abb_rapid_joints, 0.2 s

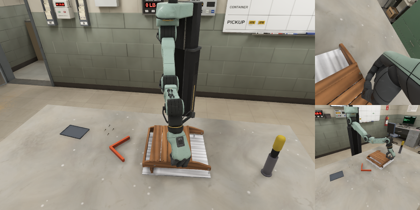R joints -40 55 52 3 -88 -21, 625 486 92, -10 -31 -94, 47 82 -32, 0, tips 22 46 128, 25 64 131, 8 52 85, -13 49 75. Torso joints 537. Base. Camera 1147 823 768, -64 -56 -53, -65 76 -1
MoveAbsJ [-40.5,54.6,52.1,3.0,-88.1,-21.2], vmax, fine, tool0;
g_MoveTo 0.0;
Set_thumb [22.2,45.6,128.3];
Set_index [25.0,63.6,130.6];
Set_middle [8.1,52.5,84.6];
Set_ring [-13.3,49.1,74.8];
Set_torso [537.4];
Set_base [0.0,0.0,0.0];

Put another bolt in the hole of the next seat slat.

MoveAbsJ [-40.5,54.6,51.8,3.0,-87.8,-21.2], vmax, fine, tool0;
Set_thumb [22.4,46.8,127.6];
Set_index [25.0,62.8,129.7];
Set_middle [8.0,52.6,84.8];
Set_ring [-13.3,48.8,74.0];
